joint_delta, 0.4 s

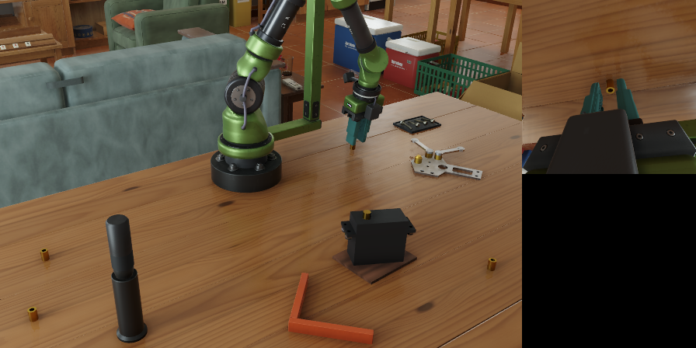R joints -53 22 27 127 -11 40 69, 33 318 36, -17 1 -99, 0 -100 -1, 24. Camera 1062 -653 647, -74 49 -46, 55 84 0

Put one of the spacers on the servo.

R487517488502491479517499
